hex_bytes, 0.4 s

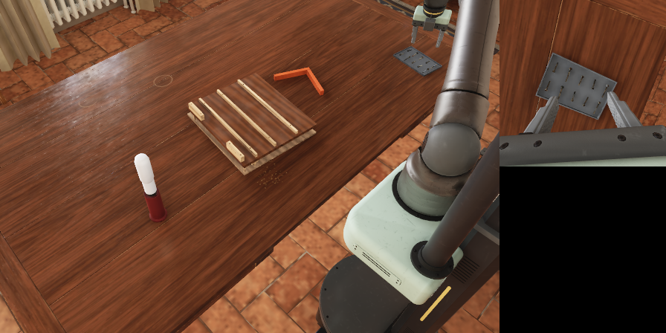R 616 873 1285, 14 99 9, 90 -9 -43, 72. Base. Camera 963, 0 77 63, 100 0 0

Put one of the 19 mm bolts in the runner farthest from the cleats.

7C98097FE7588C549F697800800800
